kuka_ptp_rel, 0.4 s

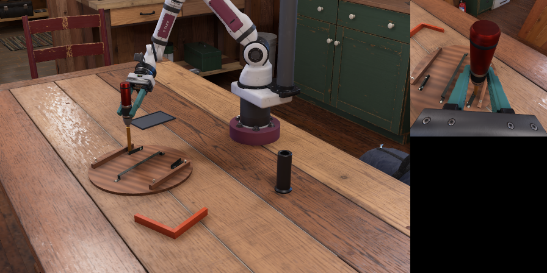R joints 38 34 123 70 65 10, 422 -78 910, 67 52 -53, 62 -78 1, 30. Camera 964 1347 1509, -45 -79 -41, -86 50 -2

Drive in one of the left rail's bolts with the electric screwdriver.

PTP_REL {A1 0.15, A2 -1.08, A3 0.00, A4 -0.90, A5 0.14, A6 1.24}
GRIP(0.0)
